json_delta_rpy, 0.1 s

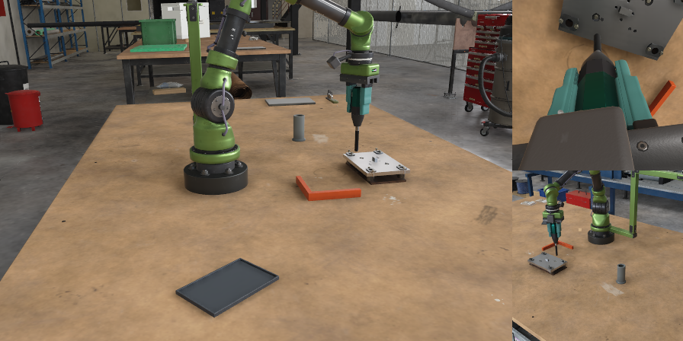R 397 30 937, 1 0 -100, 50 -87 0, 34. Camera -70 -1216 1199, 14 94 -32, 99 -15 -2

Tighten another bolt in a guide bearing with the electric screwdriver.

{"arm": {"position": {"x": -0.2, "y": 7.5, "z": -0.9}, "grip": 0.00}}
